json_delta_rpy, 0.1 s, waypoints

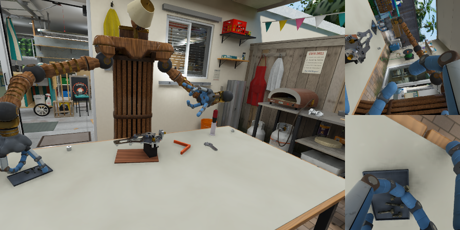R 673 -616 27, 0 0 -100, -98 20 0, 0, tips 0 -8 163, 116 0 177, 0 9 163, -116 0 177. L 579 259 353, -4 -100 -6, 51 -7 86, 39, tips 0 30 163, 146 0 158, 0 -29 163, -144 0 159. Base. Camera 1548 -196 540, -90 33 -27, 33 94 7

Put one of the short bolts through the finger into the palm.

{"right": {"position": {"x": 0.8, "y": 4.8, "z": 17.8}, "thumb": {"thumb_x": 0.0, "thumb_y": 8.2, "thumb_z": -6.7}, "index": {"index_x": 0.7, "index_y": 0.0, "index_z": 0.2}, "middle": {"middle_x": 0.9, "middle_y": -14.9, "middle_z": -12.9}, "ring": {"ring_x": 0.1, "ring_y": 0.0, "ring_z": 0.1}}, "left": {"position": {"x": 0.0, "y": 0.8, "z": -0.3}, "rotation": {"roll": -0.1, "pitch": 0.0, "yaw": 0.0}, "thumb": {"thumb_x": 0.0, "thumb_y": -0.3, "thumb_z": 0.0}, "index": {"index_x": -0.4, "index_y": 0.0, "index_z": 0.4}, "middle": {"middle_x": 0.0, "middle_y": -0.1, "middle_z": -0.1}, "ring": {"ring_x": -1.8, "ring_y": 0.0, "ring_z": -1.7}}, "base": {"forward": 0.1, "left": 0.2, "turn_left": 0.0}}
